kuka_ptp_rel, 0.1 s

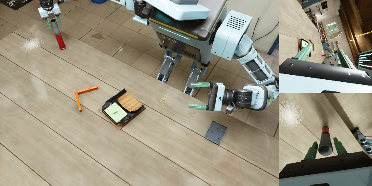R joints 114 95 -74 76 -92 99 101, 349 -712 178, 0 0 -100, -87 50 0, 53. L joints 23 55 16 133 119 -40 -166, 437 238 273, 50 -87 0, -45 -26 85, 86. Torso joints 357. Base. Camera 1036 376 1062, -49 -34 -80, -56 83 -1

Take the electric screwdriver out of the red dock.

R: PTP_REL {A1 -0.28, A2 0.05, A3 -0.27, A4 0.07, A5 0.17, A6 -0.53, A7 0.05}
